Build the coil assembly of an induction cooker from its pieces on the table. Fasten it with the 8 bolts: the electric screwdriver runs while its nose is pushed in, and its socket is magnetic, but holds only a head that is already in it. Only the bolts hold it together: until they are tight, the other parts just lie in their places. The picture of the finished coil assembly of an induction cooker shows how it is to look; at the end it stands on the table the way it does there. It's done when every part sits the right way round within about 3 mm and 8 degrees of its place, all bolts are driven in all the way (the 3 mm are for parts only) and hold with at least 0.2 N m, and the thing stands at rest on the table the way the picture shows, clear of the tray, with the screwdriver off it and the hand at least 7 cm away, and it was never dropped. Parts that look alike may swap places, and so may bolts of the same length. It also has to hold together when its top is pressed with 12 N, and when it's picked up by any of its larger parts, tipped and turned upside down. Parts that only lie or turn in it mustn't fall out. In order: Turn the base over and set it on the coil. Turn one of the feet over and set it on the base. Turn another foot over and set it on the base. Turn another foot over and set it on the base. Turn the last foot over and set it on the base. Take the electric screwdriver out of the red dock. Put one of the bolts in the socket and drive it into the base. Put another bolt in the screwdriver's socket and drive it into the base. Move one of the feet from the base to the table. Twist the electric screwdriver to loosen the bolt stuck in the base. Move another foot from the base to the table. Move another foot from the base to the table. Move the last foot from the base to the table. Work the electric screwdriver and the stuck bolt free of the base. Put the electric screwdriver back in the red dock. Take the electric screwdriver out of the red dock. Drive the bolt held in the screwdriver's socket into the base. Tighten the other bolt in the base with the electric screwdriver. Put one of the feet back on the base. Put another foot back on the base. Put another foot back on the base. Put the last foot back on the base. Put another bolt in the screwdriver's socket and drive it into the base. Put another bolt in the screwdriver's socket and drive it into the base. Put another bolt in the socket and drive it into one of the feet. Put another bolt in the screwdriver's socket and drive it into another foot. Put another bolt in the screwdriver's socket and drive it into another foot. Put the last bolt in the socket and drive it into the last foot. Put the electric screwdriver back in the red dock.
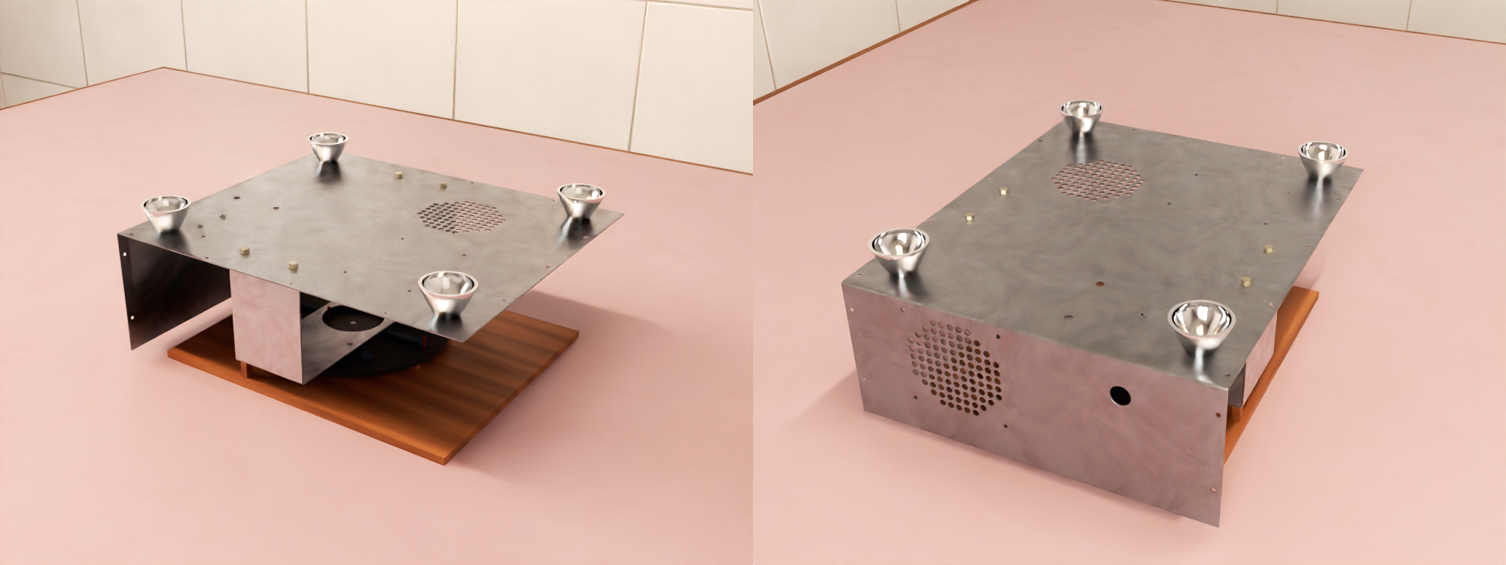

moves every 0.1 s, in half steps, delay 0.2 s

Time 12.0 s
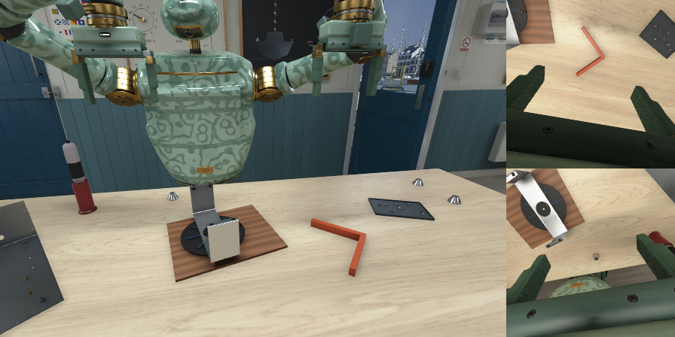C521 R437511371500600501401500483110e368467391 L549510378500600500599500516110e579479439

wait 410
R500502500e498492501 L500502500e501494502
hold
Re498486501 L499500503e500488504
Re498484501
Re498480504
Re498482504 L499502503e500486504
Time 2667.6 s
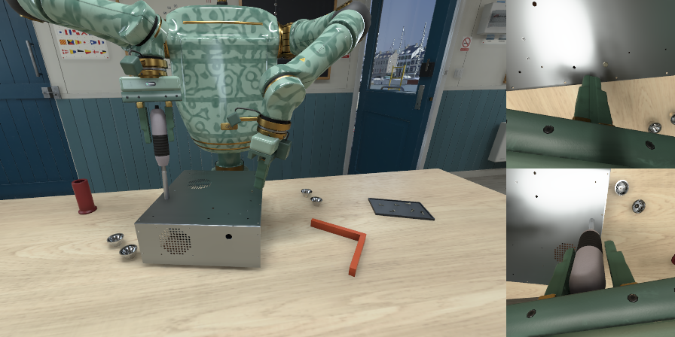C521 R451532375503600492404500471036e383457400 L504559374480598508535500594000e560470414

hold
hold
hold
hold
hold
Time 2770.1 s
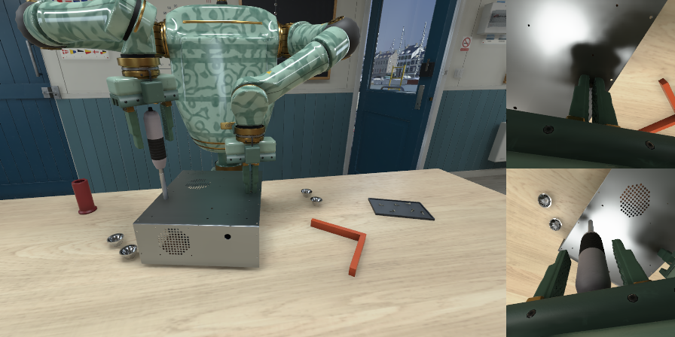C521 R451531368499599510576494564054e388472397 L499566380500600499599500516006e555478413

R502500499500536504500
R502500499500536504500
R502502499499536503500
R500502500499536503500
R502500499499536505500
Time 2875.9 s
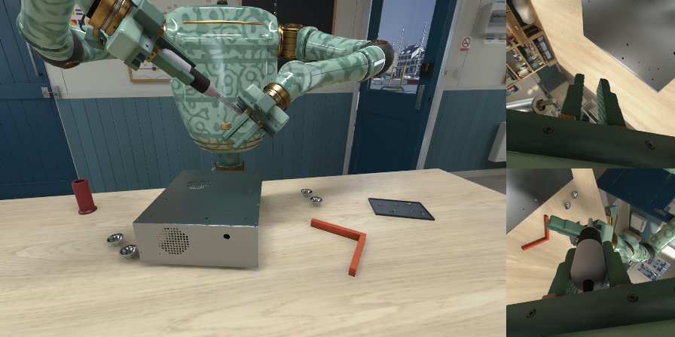C521 R473498369563559551498436577031e393481396 L488533371433557453572565476018e587488433

hold
hold
hold
hold
hold
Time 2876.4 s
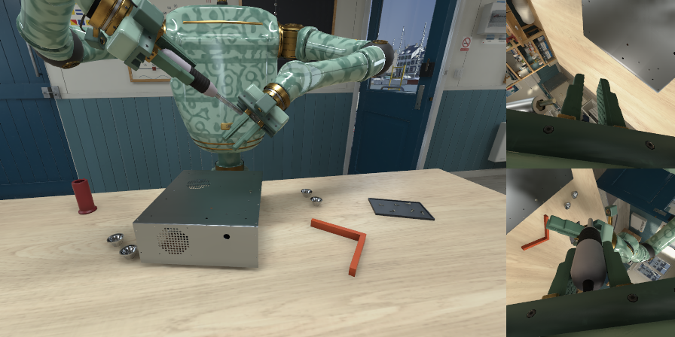C521 R473498369563559551498436577031e393481396 L488533371433557453572565476018e587488433

hold
hold
hold
hold
hold
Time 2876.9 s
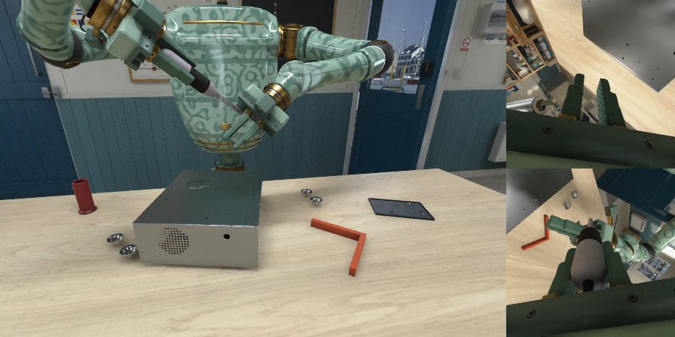C521 R473498369563559551498436577031e393481396 L488533371433557453572565476018e587488433

hold
hold
hold
hold
hold
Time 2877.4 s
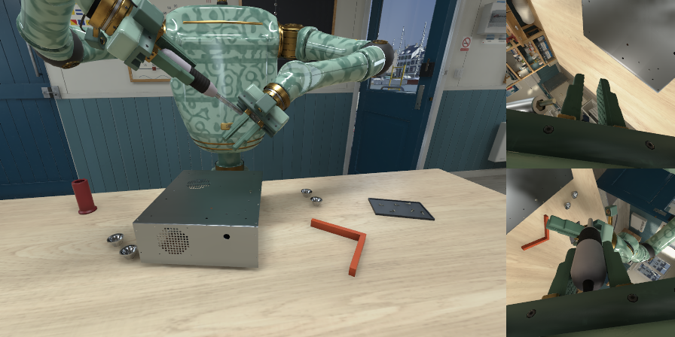C521 R473498369563559551498436577031e393481396 L488533371433557453572565476018e587488433

hold
hold
hold
hold
hold
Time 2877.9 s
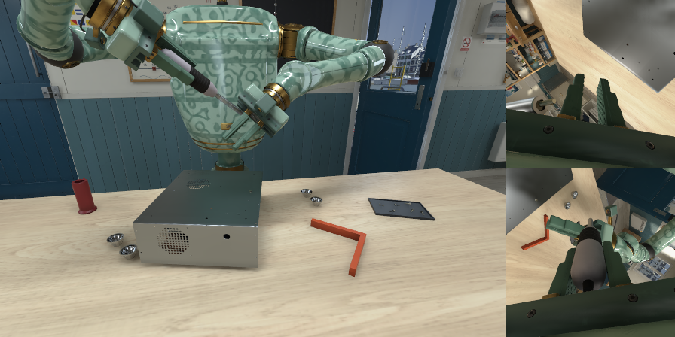C521 R473498369563559551498436577031e393481396 L488533371433557453572565476018e587488433

hold
hold
hold
hold
hold
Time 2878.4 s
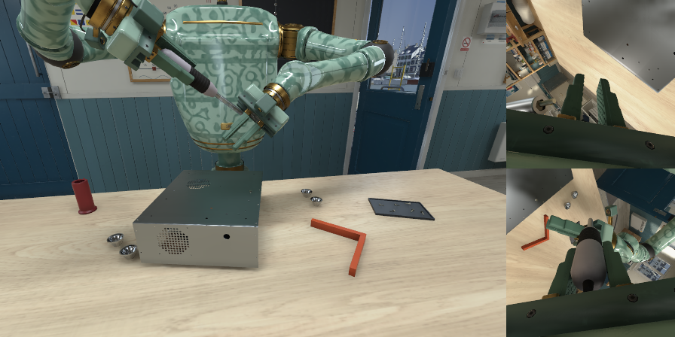C521 R473498369563559551498436577031e393481396 L488533371433557453572565476018e587488433

hold
hold
hold
hold
hold
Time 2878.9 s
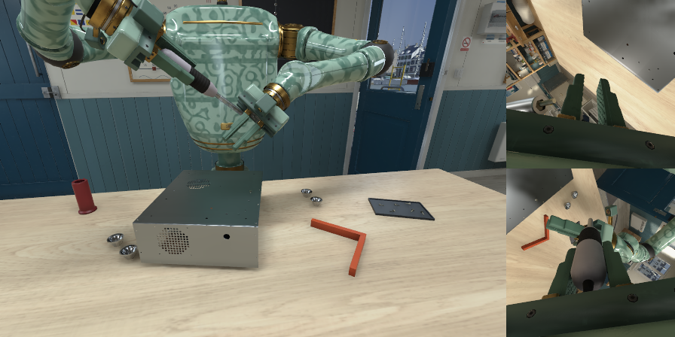C521 R473498369563559551498436577031e393481396 L488533371433557453572565476018e587488433

hold
hold
hold
hold
hold
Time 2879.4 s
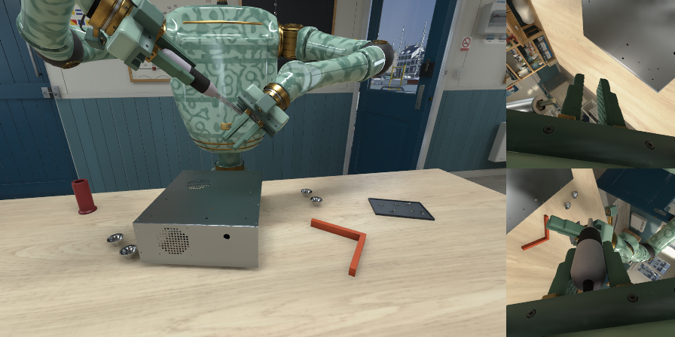C521 R473498369563559551498436577031e393481396 L488533371433557453572565476018e587488433

hold
hold
hold
hold
hold
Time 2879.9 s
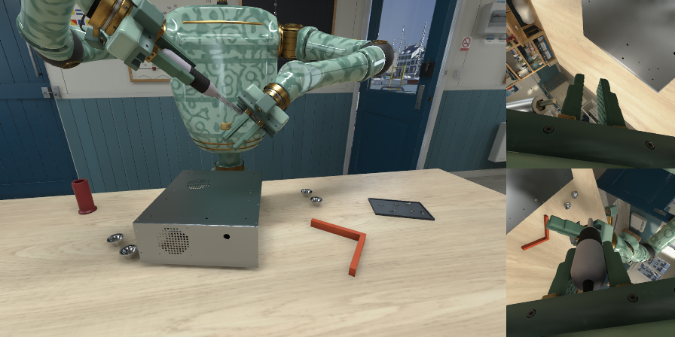C521 R473498369563559551498436577031e393481396 L488533371433557453572565476018e587488433

hold
hold
hold
hold
hold
